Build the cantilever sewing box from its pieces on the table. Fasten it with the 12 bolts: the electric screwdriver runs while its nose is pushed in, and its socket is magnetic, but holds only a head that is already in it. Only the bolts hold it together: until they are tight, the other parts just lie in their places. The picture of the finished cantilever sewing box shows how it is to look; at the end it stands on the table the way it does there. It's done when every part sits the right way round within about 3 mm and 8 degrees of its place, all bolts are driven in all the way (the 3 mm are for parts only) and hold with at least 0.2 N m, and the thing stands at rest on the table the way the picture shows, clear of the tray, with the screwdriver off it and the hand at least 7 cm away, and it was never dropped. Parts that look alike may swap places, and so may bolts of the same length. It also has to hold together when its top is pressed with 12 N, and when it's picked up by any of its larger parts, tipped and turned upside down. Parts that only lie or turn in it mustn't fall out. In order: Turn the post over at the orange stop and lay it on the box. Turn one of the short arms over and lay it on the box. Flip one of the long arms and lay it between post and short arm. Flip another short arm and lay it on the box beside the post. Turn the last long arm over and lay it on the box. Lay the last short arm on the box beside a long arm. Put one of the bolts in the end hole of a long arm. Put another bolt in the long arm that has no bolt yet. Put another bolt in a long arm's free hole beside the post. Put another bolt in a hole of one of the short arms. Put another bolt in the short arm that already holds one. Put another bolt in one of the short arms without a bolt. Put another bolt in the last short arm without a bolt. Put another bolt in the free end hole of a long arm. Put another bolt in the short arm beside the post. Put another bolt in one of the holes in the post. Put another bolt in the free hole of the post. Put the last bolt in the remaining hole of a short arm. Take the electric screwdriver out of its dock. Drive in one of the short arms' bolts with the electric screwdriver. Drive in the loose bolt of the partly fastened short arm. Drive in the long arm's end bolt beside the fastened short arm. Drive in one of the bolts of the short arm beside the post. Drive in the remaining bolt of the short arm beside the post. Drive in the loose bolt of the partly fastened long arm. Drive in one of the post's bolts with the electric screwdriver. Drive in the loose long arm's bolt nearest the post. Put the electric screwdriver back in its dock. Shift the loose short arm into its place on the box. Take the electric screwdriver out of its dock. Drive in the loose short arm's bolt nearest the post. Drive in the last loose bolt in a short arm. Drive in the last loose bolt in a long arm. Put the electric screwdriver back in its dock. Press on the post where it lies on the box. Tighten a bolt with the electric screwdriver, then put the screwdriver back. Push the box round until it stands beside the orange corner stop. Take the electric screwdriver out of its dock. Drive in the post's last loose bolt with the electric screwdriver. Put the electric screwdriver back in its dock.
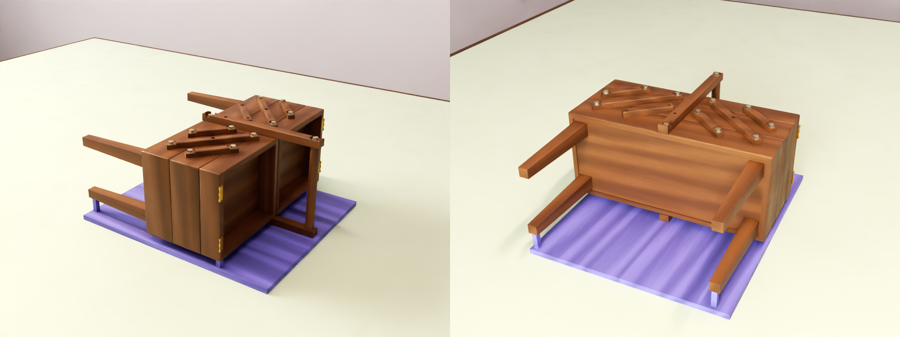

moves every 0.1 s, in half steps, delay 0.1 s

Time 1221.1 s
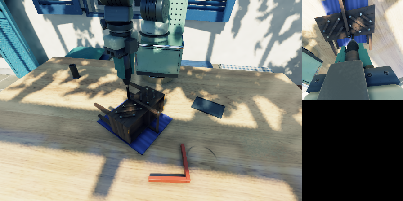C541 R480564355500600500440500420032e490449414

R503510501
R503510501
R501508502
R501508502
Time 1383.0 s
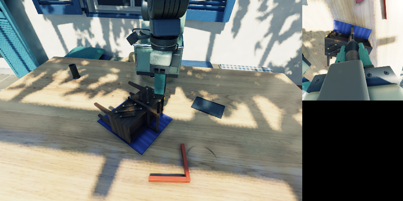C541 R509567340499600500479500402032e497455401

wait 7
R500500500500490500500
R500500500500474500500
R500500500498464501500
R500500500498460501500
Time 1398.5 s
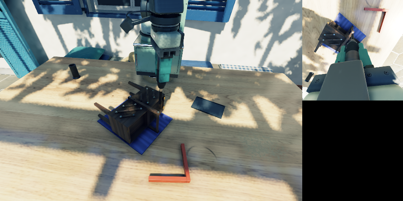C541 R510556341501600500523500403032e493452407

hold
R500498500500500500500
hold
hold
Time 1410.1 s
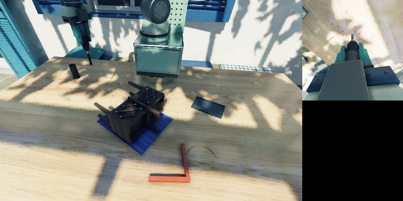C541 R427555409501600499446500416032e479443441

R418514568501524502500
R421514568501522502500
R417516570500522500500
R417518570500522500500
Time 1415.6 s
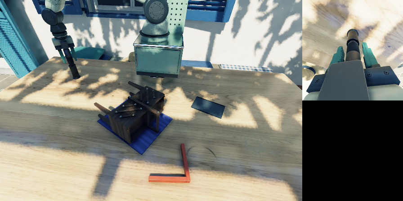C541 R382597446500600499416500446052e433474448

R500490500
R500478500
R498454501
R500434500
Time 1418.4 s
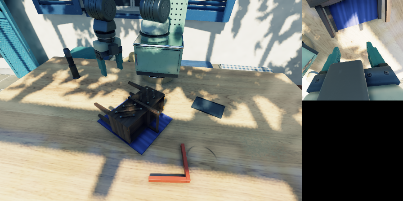C541 R462578384499600500433500425070e483448418

R577524436500492500500
R575526440500492500500
R562530449500494500500
R551534458499494498506
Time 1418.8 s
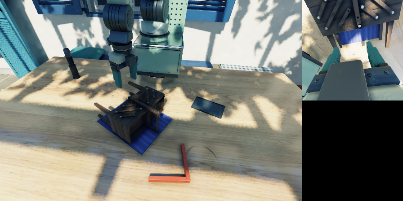C541 R478583371500600500438500422070e489452408

R532530476
R520522487
R506510494
R501504497500500500497
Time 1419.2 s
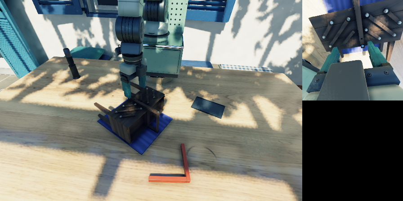C541 R486589365500600500440500420076e492457400

hold
hold
hold
hold
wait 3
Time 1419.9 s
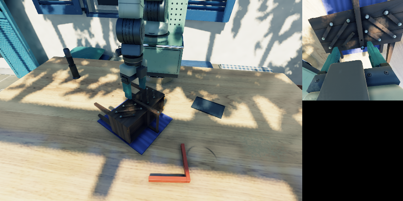C541 R486590365500600500440500420073e492457400

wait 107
R501502502
R501504502
R501508502
R501512502
R501516502
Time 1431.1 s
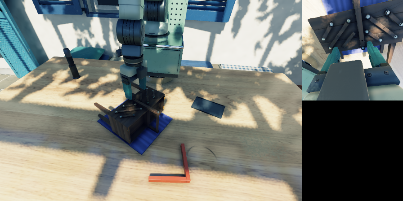C541 R486591365500600500440500420073e492458399

R500514500
R500512500
R500508500
R500508500
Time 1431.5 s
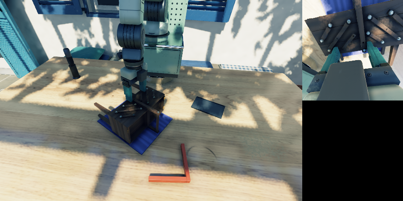C541 R486594365500600500440500420073e492460397

R500508500
R500508500
hold
R500502500
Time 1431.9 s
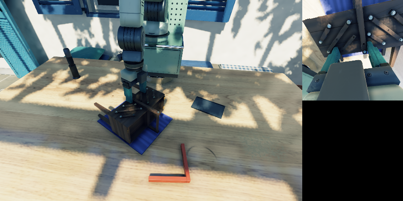C541 R486595365500600500440500420073e492461396

R500502500500500500486
hold
hold
hold
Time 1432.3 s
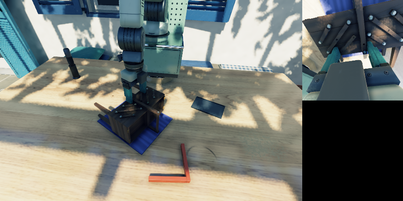C541 R486595365500600500440500420073e492461395

hold
hold
hold
hold
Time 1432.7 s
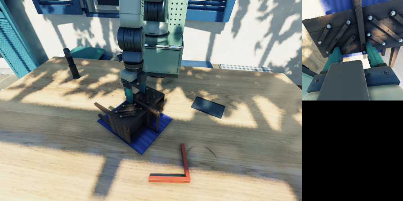C541 R486595365500600500440500420067e492461395

hold
hold
hold
hold
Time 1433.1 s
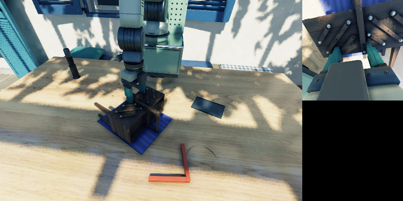C541 R486595365500600500440500420067e492461395

hold
hold
hold
hold
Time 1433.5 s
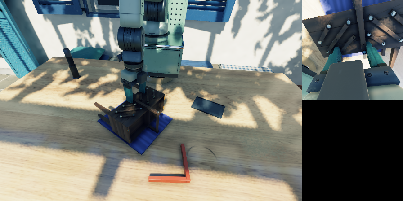C541 R486595365500600500440500420067e492461395

hold
hold
hold
hold
hold
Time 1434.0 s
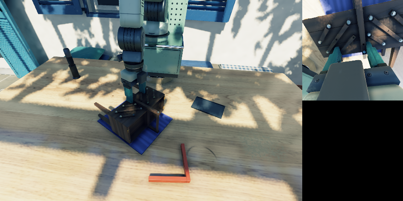C541 R486595365500600500440500420067e492461395

hold
hold
hold
hold
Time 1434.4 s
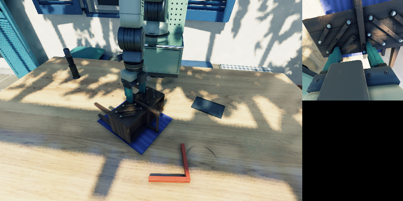C541 R486595365500600500440500420067e492461395

hold
hold
hold
hold
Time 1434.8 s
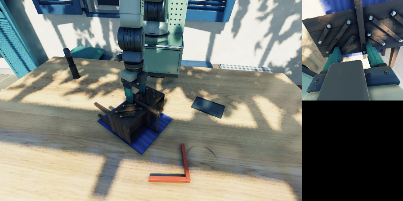C541 R486595365500600500440500420067e492461395

hold
hold
hold
hold
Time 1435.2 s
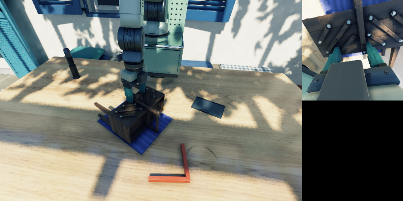C541 R486595365500600500440500420067e492461395

hold
hold
hold
hold
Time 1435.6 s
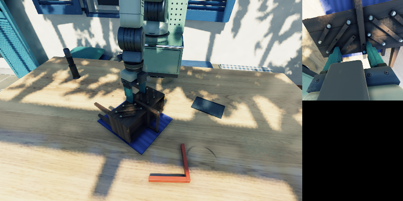C541 R486595365500600500440500420067e492461395

hold
hold
hold
hold
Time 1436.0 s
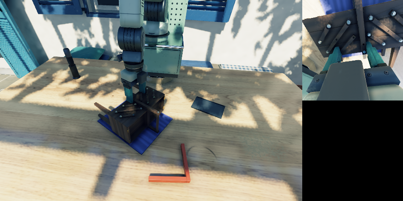C541 R486595365500600500440500420067e492461395

hold
hold
hold
hold
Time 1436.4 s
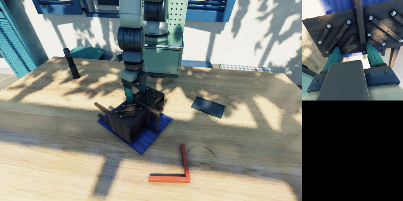C541 R486595365500600500440500420067e492461395

hold
hold
hold
hold
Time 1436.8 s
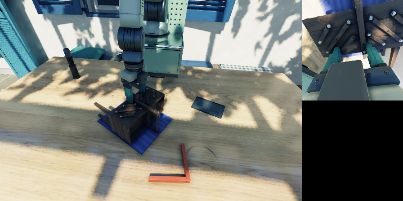C541 R486595365500600500440500420067e492461395

hold
hold
hold
hold
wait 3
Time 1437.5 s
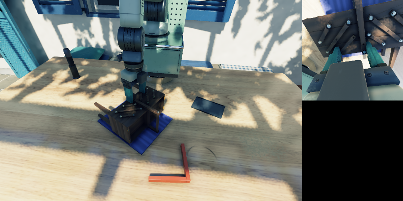C541 R486595365500600500440500420067e492461395

hold
hold
hold
hold
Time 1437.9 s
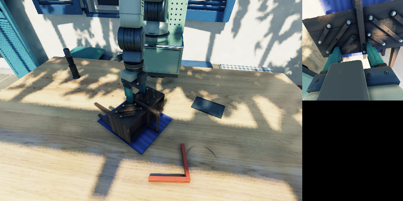C541 R486595365500600500440500420067e492461395

hold
hold
R500502500
R500504500
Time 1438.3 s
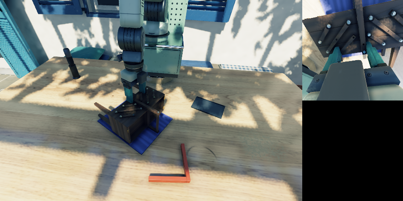C541 R486595365500600500440500420067e492461395

R500506500498502501500
R500508500497502502500
R499510498
R499512498495502503500
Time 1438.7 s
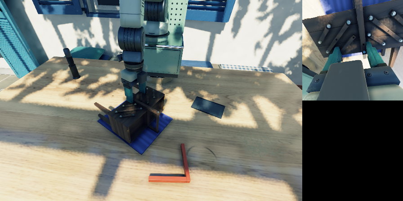C541 R486595365500600500440500420067e492461395

R499512498493502504500
R499512498492502506500
hold
hold
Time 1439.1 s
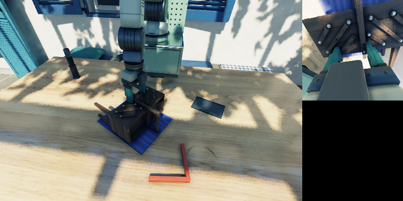C541 R486595365500600499440499420067e492461395

R498514497492502506500
hold
hold
hold
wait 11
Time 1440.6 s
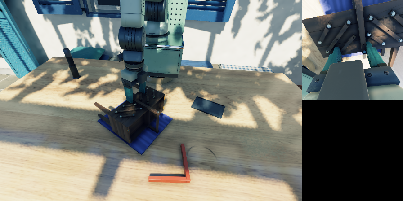C541 R486595365499600499441498420067e492461395

hold
hold
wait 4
R499514498
hold
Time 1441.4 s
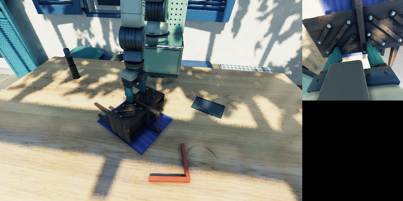C541 R486595365499600498441498420067e493461396

hold
hold
hold
hold
